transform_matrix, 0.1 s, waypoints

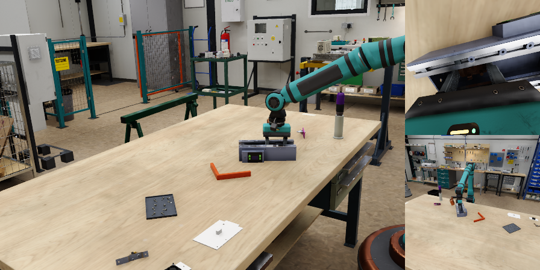R 660 -33 781, 3 2 -100, 93 37 3, 59. Base. Camera 205 1479 1361, 45 -84 -30, -89 -46 -5
matrix: -0.370 0.928 0.029 0.660 0.929 0.370 0.022 -0.033 0.010 0.035 -0.999 0.781; gripper: 0.059
base: 0.000 0.000 0.000

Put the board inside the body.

matrix: -0.372 0.928 0.027 0.660 0.928 0.371 0.021 -0.033 0.009 0.033 -0.999 0.781; gripper: 0.074
